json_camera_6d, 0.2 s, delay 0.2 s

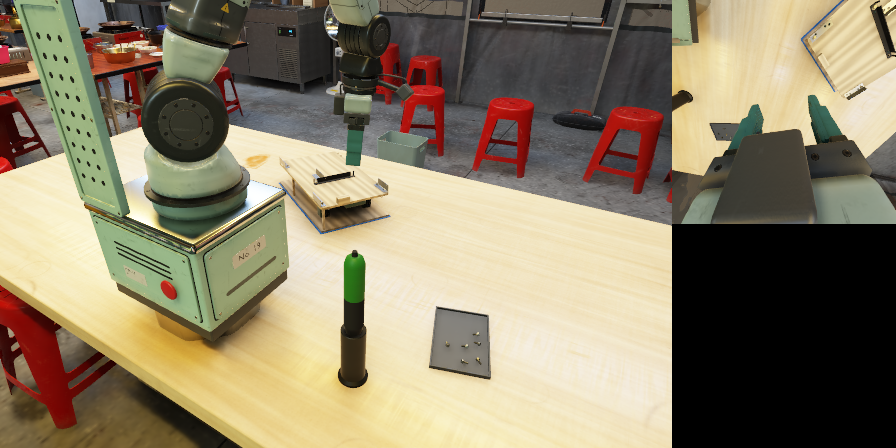R 37 -145 915, -6 87 49, 8 -49 87, 66. Camera 579, -1 -86 -51
{"arm": {"position": [0.037, -0.145, 0.915], "rotation": [-0.995, -0.089, 0.037, 0.076, -0.490, 0.868], "gripper": 0.066}}

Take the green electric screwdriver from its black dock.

{"arm": {"position": [0.058, -0.149, 0.851], "rotation": [-0.933, -0.220, 0.285, 0.356, -0.447, 0.821], "gripper": 0.066}}
